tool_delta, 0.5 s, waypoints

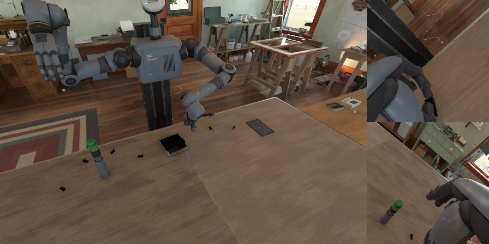R -482 254 672, 0 100 0, 38 0 -92, 96, tips 17 -13 122, 29 106 123, 6 107 125, -18 107 121. L 38 673 828, 0 100 0, 31 0 -95, 0, tips 17 -34 108, 25 -55 110, 6 -45 64, -14 -43 57. Base. Camera 722, -1 60 80, 100 2 0

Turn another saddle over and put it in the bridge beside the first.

R500500500t500500500i500500500m500500500r500500500 L403510473500499476501t501492496i499507496m500500500r500500500 B500500500
